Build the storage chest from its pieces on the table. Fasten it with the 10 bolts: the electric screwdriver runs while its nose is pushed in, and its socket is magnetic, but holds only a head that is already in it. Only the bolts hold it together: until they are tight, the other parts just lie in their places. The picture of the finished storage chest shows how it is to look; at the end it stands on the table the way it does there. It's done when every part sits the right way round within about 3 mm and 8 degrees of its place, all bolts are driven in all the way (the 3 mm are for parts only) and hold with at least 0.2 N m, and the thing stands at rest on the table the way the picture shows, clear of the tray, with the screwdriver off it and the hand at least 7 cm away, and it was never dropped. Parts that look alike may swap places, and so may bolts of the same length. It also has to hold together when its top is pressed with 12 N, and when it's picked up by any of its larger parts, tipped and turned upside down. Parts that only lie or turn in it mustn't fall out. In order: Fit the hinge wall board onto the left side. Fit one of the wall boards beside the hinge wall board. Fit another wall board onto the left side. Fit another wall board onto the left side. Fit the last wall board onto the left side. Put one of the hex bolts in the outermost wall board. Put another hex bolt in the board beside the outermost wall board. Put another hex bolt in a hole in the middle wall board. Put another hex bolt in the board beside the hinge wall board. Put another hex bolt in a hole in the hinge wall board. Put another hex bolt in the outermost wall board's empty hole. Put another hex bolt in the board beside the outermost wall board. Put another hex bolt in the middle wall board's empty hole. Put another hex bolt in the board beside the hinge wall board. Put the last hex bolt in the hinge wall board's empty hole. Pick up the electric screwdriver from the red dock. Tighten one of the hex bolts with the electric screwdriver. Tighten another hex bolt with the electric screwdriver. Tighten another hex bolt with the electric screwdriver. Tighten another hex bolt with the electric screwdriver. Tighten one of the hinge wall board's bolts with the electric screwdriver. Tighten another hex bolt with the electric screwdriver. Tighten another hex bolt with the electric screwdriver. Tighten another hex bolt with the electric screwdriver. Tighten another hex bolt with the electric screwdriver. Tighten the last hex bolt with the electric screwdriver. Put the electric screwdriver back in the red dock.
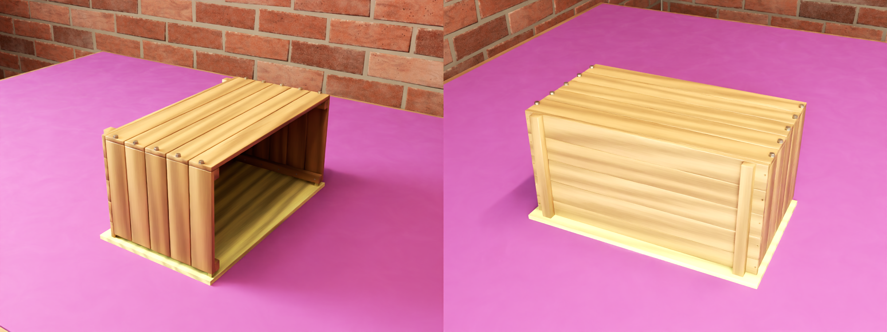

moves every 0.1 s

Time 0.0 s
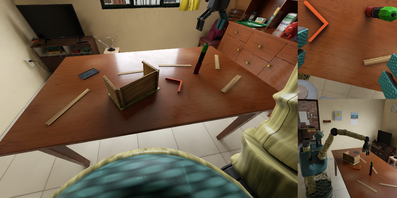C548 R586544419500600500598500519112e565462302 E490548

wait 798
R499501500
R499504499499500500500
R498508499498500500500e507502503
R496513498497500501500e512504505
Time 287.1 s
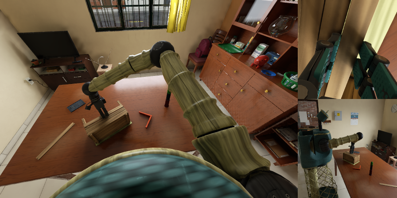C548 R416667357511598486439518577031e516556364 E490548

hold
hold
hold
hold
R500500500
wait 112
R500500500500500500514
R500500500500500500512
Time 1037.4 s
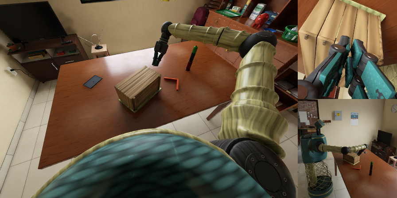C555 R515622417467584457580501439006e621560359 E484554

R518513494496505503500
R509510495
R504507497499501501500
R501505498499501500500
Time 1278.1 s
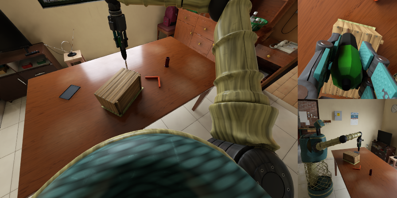C555 R458583413500600500585501448031e570524368 E483554

R500507500
R500508500
R500507500
hold
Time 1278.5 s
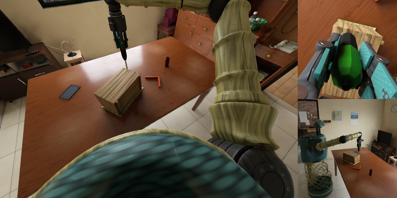C555 R458584413499600501585501448031e570525368 E483554

hold
hold
hold
hold
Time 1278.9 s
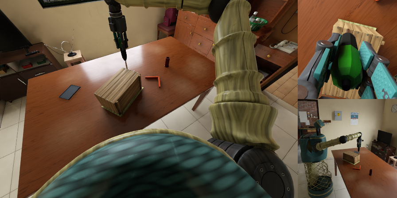C555 R458584413499600501585501448031e570526368 E483554

R500504500
hold
hold
hold
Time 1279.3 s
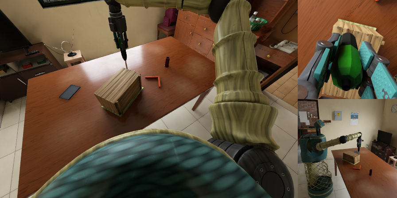C555 R458584412499600501585501448031e570526368 E483554

R499505501
R500505501
hold
hold
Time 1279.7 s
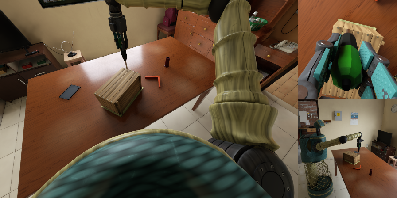C555 R458585413499600500585501448031e570526368 E484554

hold
hold
hold
R500504500
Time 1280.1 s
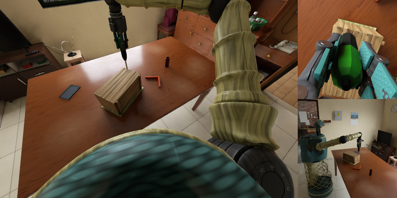C555 R458585413499600500585501448031e570526368 E483554

hold
hold
hold
R500505500
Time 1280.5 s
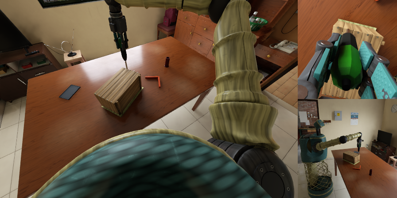C555 R458585413499600500585501448031e570526368 E483554

hold
hold
hold
hold
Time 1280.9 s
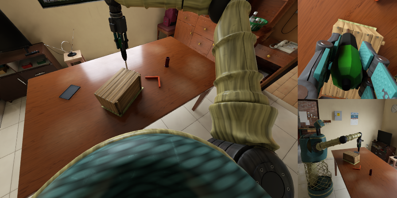C555 R458585413499600501585501448031e571526368 E483554

R499505500
hold
hold
hold
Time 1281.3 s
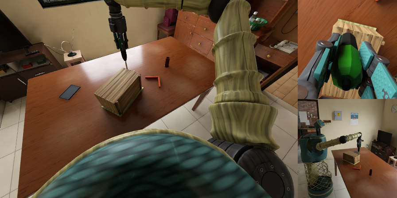C555 R458585413499600501585501448031e570526368 E483554

hold
hold
R500505500
hold
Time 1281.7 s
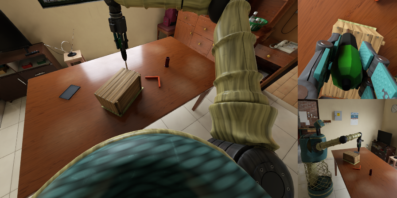C555 R458585413499600501585501448031e570526368 E483554

hold
hold
hold
hold
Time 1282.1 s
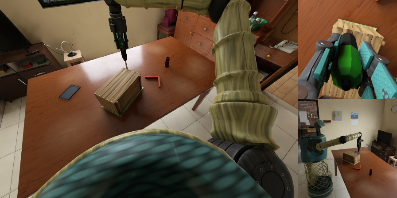C555 R458585413499600501585501448031e570526368 E483554

hold
R499504500
hold
hold
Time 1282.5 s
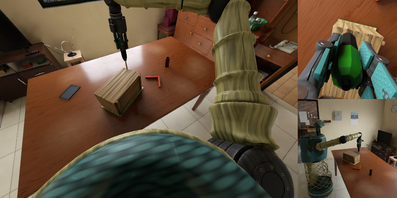C555 R458585412499600501585501448031e570526368 E483554

hold
hold
hold
R500504500
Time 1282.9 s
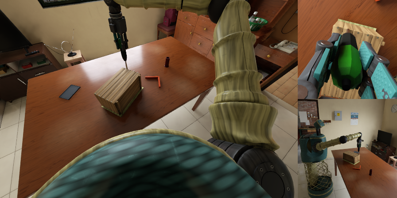C555 R458585412499600501586501448031e570526368 E483554

hold
hold
hold
hold
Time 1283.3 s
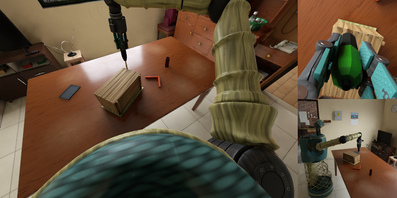C555 R458585412499600501585501448031e570526368 E483554

hold
hold
hold
hold
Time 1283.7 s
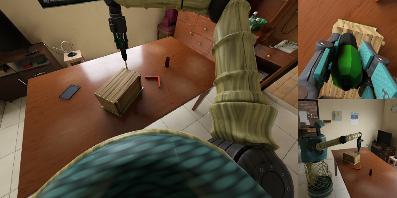C555 R458585412499600501585501448031e570526368 E483554

hold
R500503500
R500493500
R499482500e498494497
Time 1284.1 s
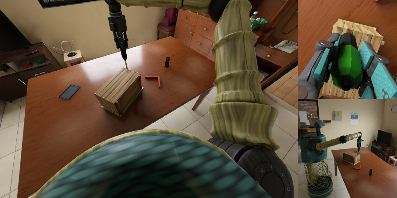C555 R458583412499600500585501448031e570525368 E483554

R499482499
hold
R499496499
hold
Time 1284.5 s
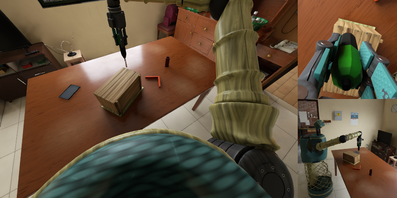C555 R458580412499600500585501448031e570523367 E483554

hold
hold
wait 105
R503498498
R508499495
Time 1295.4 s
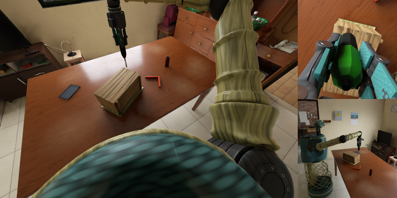C555 R458580412499600500585501448031e570523367 E483554

R514500492
R518500491
R516501492e517502498
R509501495
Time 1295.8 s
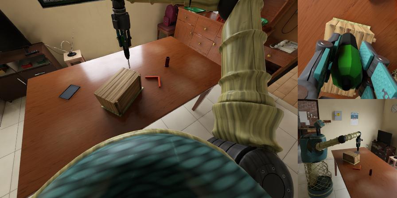C555 R464580409499600501585501448031e577523366 E484554

R503502498
R500502499
R500502499
R501502500
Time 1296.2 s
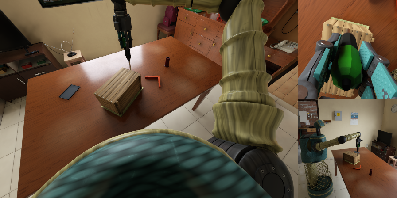C555 R465582408499600500585501448031e579524366 E484554

R500504501
R500505500
R499507500
R499507500
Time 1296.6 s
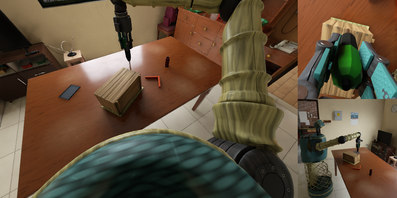C555 R466583409499600500585501448031e579524366 E484554

R500506501
hold
hold
hold
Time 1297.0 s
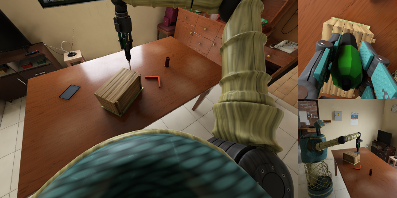C555 R466584409498600500585502448031e579524366 E484554

hold
hold
hold
hold
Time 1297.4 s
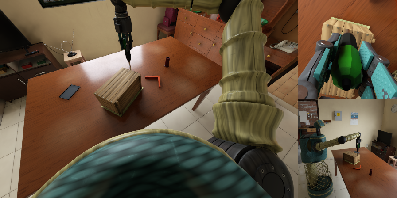C555 R466584409498600500585501448031e579525366 E483554

R500501500
R500499499
R500496499
R500495500e498500501
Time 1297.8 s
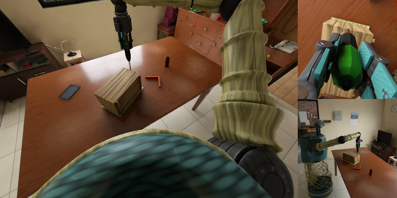C555 R466583409499600501585502448031e579524366 E483554

R500495501
hold
hold
R500498500
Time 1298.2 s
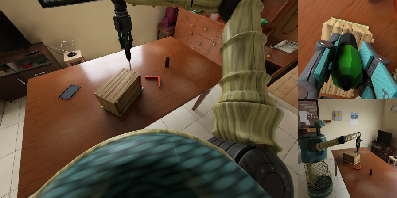C555 R466583409499600500585501448031e579524366 E483554

R500499500
R500500499
R499500498
R498501498
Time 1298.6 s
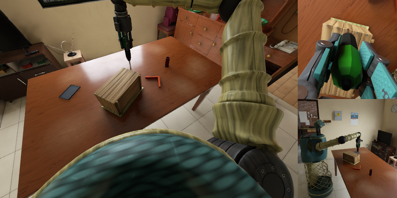C555 R466583409499600501585501448031e579524366 E483554

R498503499
R499506500
R499507500
R499507500
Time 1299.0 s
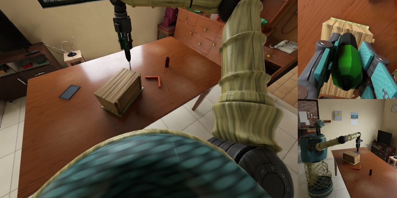C555 R465584409499600500585501448031e578524366 E483554

hold
R500506501
hold
hold
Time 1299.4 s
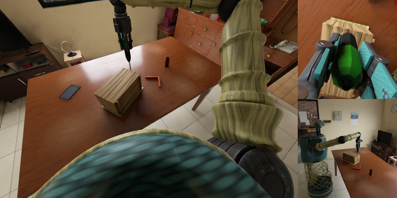C555 R465584409499600500585501448031e578525367 E483554

hold
hold
hold
hold
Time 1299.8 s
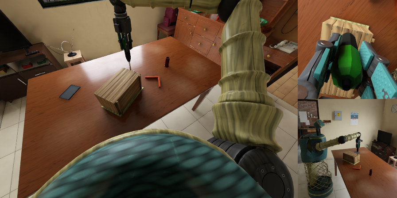C555 R465584409500600500585500448031e578525367 E483554

hold
hold
R500506499
hold
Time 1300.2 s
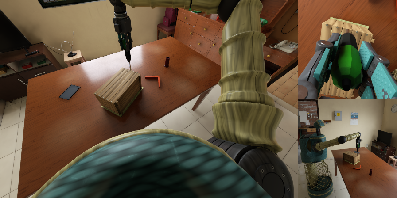C555 R465584409500600500585500448031e578524367 E483554

hold
hold
hold
hold
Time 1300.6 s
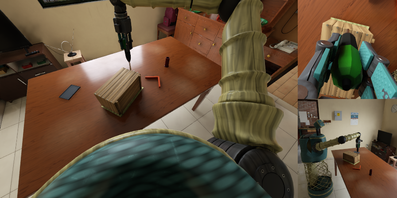C555 R465584409499600500585501448031e578524367 E483554

hold
hold
R501507500
hold
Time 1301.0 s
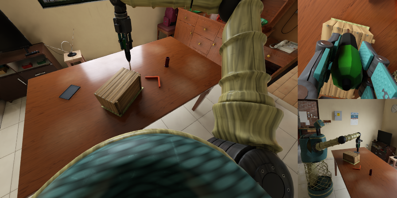C555 R465584409499600501585501448031e578524367 E483554

R499507501
hold
hold
R500507500
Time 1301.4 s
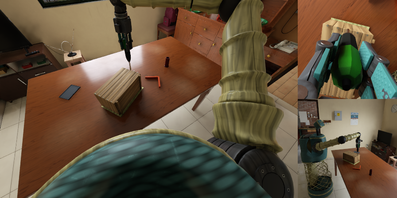C555 R465584409499600501585501448031e578524367 E483554

hold
hold
hold
hold
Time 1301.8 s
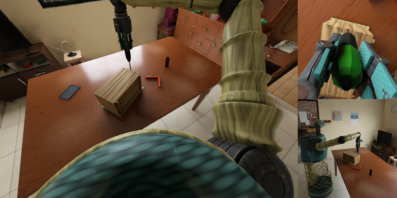C555 R465584409499600500585501448031e578524367 E483554

hold
R500508502
hold
hold
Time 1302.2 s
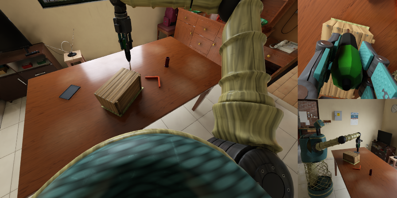C555 R465584409499600501585501448031e578524367 E483554

R499508501
R501508501
hold
hold
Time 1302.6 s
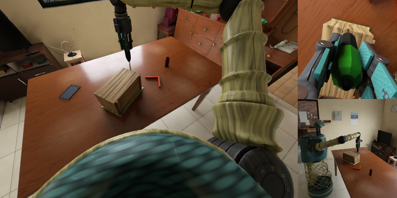C555 R465584409499600502585502448031e578524366 E483554

hold
R500509502
hold
hold
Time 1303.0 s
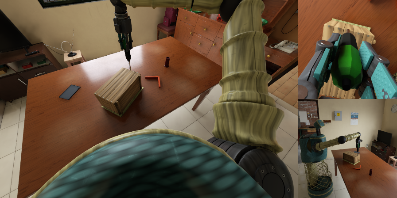C555 R465584409499600503585503448031e579524366 E483554

hold
hold
hold
hold
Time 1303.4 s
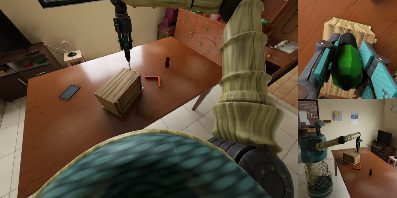C555 R465584409498600502585503448031e579524366 E484554

hold
R498509500
hold
hold
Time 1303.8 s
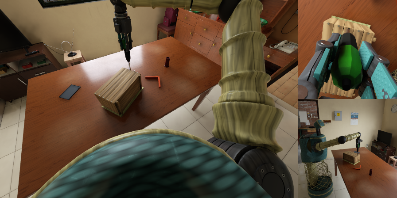C555 R465584409498600500585502448031e579525367 E484554

hold
hold
hold
hold
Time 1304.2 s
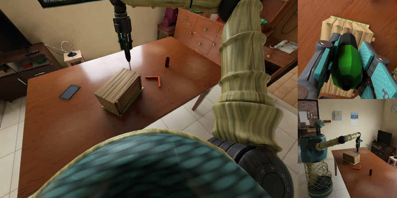C555 R465584408499600500585501448031e579525367 E484554

hold
hold
hold
R498508501
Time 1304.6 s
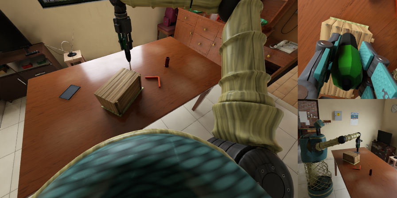C555 R465584408500600500585500448031e578524367 E483554

hold
hold
hold
hold
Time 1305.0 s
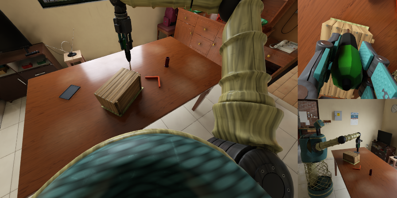C555 R465584409499600501585501448031e578524366 E483554

hold
hold
hold
R499501500
